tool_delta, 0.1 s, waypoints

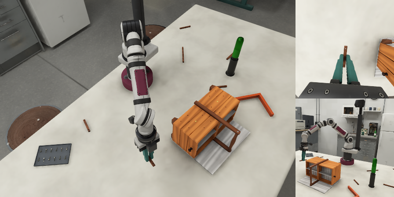R -44 825 378, 0 100 -9, 85 5 52, 9. Camera 921, -5 78 63, 100 6 0

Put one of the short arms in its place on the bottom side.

R459544455501494471496
